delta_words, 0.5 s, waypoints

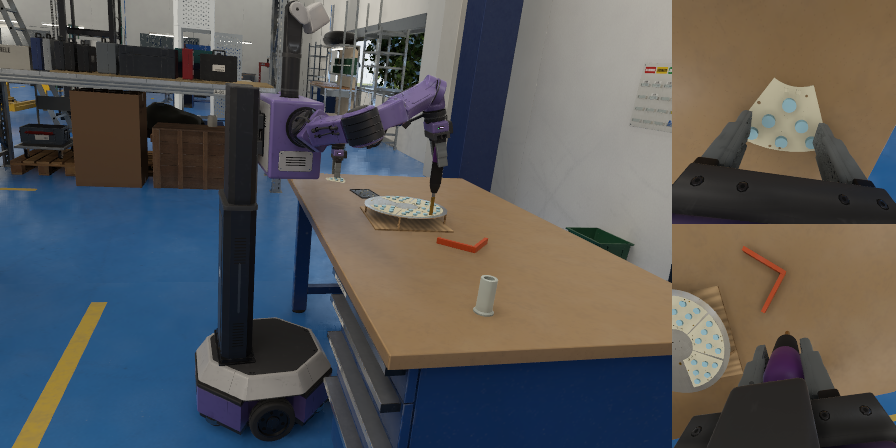R 334 239 1505, 26 97 2, 12 -1 -99, 37. L 39 491 2446, 1 100 0, -14 0 99, 72. Base. Camera 523, 2 29 96, 100 -8 0

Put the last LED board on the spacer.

R up 1 close 37 L right 1 down 18 away 3 close 1 B500500500
